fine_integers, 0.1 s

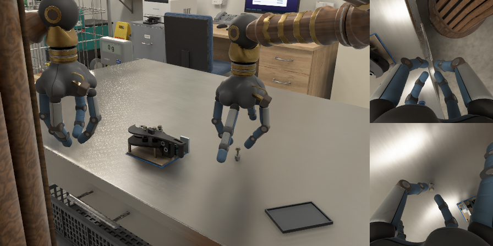R 551 -376 59, 0 0 -100, 25 97 0, 29, tips 0 -25 179, 146 0 158, 0 24 178, -146 0 158. L 404 16 108, 0 0 -100, -100 3 0, 29, tips 0 24 179, 24 0 179, 0 -24 179, -23 1 179. Base. Camera -404 -375 488, 92 14 -37, 15 -99 1
55056,-37619,5904,-4024,-31154,28,2921,0,-2464,17862,14582,14,15760,25,2417,17849,-14557,6,15784,40393,1554,10823,-21892,22530,41,2857,0,2406,17913,2392,36,17863,-4,-2410,17893,-2344,53,17903,0,0,0

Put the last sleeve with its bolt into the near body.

55034,-37621,4373,-4015,-31152,22,2953,0,-2516,17860,14550,14,15780,23,2464,17845,-14590,6,15754,40403,1548,10818,-21898,22525,43,2828,0,2404,17923,2425,27,17878,-4,-2392,17920,-2379,45,17918,1,-6,0
